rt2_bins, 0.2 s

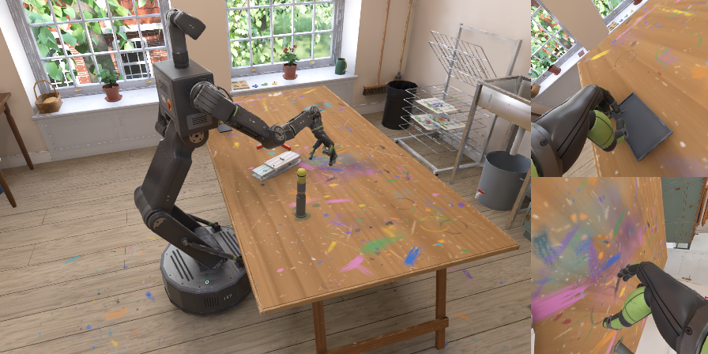R 538 -283 63, -54 -35 -76, 78 -55 -30, 86, tips 15 -4 124, 24 97 125, 7 98 125, -10 40 66, -21 39 59. L 332 438 24, 10 -4 -99, -37 -93 0, 4, tips 18 -33 106, 18 -61 108, 6 -44 74, -10 -40 66, -21 -39 59. Base. Camera -438 -1491 980, 41 73 -55, 86 -50 -3

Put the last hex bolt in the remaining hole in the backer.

0 128 128 128 128 128 128 25 128 128 128 128 128 128 128 128 128 128 128 128 128 128 128 128 134 123 126 123 137 245 128 128 128 128 128 128 128 128 128 128 128 128 128 128 128 128 128 128
